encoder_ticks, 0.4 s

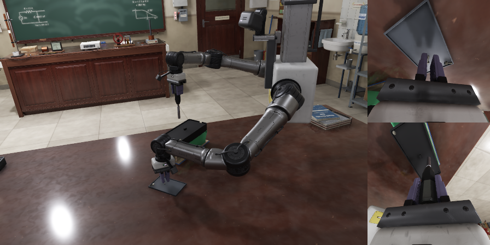R joints 102 2 -85 65 99 -100 12, 572 58 327, 0 0 -100, 80 -61 0, 29. L joints 49 51 -47 79 64 -94 140, 566 434 41, 1 1 -100, 86 52 2, 11. Torso joints 258. Base. Camera 233 1435 779, 20 -89 -41, -98 -20 -6
3212,2072,1083,2789,3173,907,2182,29,2611,2625,1510,2951,2780,981,3638,11,258,0,0,2048

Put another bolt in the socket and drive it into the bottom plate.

3212,2071,1084,2788,3173,907,2181,0,2592,2615,1508,2933,2768,1008,3633,11,258,0,0,2048
